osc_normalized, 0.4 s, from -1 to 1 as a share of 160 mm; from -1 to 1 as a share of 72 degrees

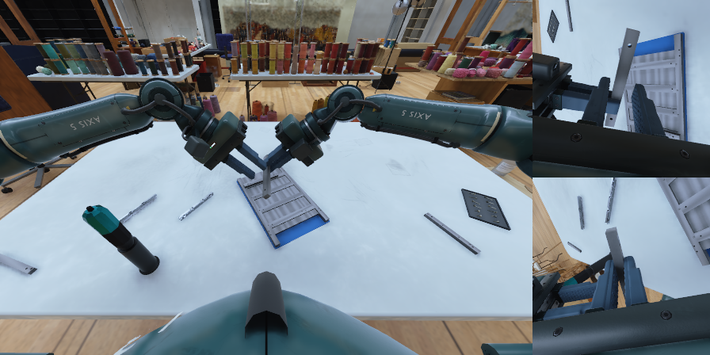R 459 -5 214, -1 71 -71, 0 -71 -71, 9. L 421 25 235, 0 -70 -71, 0 71 -70, 27. Base. Head 0 42. Camera 113 0 486, 74 0 -67, 0 -100 0

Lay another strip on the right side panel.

[0.000, 0.000, 0.000, 0.000, 0.000, 0.000, 1.00, 0.003, -0.097, -0.091, 0.000, 0.000, 0.000, 0.50, 0.000, 0.000, 0.000, 0.000, 0.000]
